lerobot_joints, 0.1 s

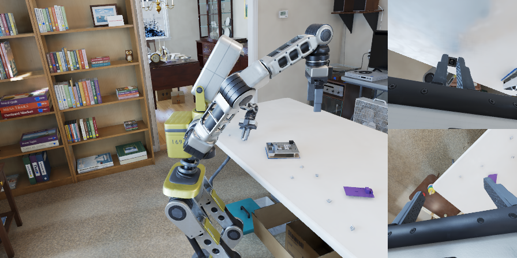R joints 148 24 -124 55 -44 115 -155, 442 -231 1277, 1 0 -100, -1 100 0, 110. L joints 25 86 -64 48 -51 97 19, 186 589 788, -24 -59 -77, 92 -38 0, 17. Torso joints 364. Base. Camera 261 -1206 1580, -20 91 -37, 98 19 -8
{"right_j1.pos": 148.2, "right_j2.pos": 24.1, "right_j3.pos": -124.1, "right_j4.pos": 55.4, "right_j5.pos": -44.4, "right_j6.pos": 115.4, "right_j7.pos": -154.6, "right_grip.pos": 100, "left_j1.pos": 24.9, "left_j2.pos": 86.2, "left_j3.pos": -63.8, "left_j4.pos": 48.3, "left_j5.pos": -50.6, "left_j6.pos": 97.2, "left_j7.pos": 18.5, "left_grip.pos": 15, "t1.pos": 363.8, "forward.pos": 0.0, "left.pos": 0.0, "turn_left.pos": 0.0}

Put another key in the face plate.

{"right_j1.pos": 148.2, "right_j2.pos": 24.1, "right_j3.pos": -124.1, "right_j4.pos": 55.4, "right_j5.pos": -44.4, "right_j6.pos": 115.4, "right_j7.pos": -154.6, "right_grip.pos": 100, "left_j1.pos": 25.6, "left_j2.pos": 90.0, "left_j3.pos": -62.7, "left_j4.pos": 53.0, "left_j5.pos": -49.9, "left_j6.pos": 98.0, "left_j7.pos": 18.7, "left_grip.pos": 12, "t1.pos": 363.8, "forward.pos": 0.0, "left.pos": 0.0, "turn_left.pos": 0.0}
